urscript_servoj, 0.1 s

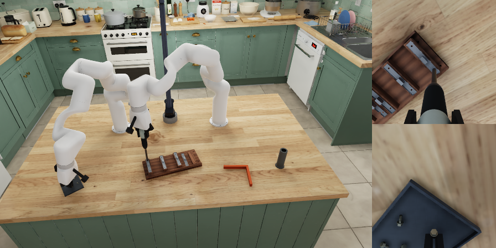R joints 4 28 -21 115 -4 39 -84, 556 -516 44, -7 -21 -98, 95 -32 0, 2. L joints 57 23 -7 86 3 71 21, 427 -130 231, 0 0 -100, -49 -87 0, 34. Camera 1444 44 1028, -80 4 -60, 7 100 -3
servoj([0.0614, 0.4968, -0.3745, 1.9991, -0.0761, 0.6863, -1.4610]) # right
rq_move(249) # right
servoj([0.9991, 0.4054, -0.1269, 1.5021, 0.0521, 1.2363, 0.3585]) # left
rq_move(157) # left

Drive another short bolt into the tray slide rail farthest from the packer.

servoj([0.0410, 0.4213, -0.3526, 1.9805, -0.0543, 0.7988, -1.5248]) # right
rq_move(255) # right
servoj([1.0011, 0.4092, -0.1278, 1.5091, 0.0476, 1.2298, 0.3607]) # left
rq_move(255) # left
